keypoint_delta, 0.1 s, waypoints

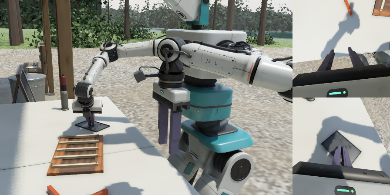R -259 477 1259, -1 80 60, 100 0 2, 6. L 67 319 690, 0 100 0, -37 0 93, 56. Base. Camera 1257, 1 26 97, 100 -2 0

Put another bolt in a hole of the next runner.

R501494499507500499495500499 L500500500498500500499501500 B500500500
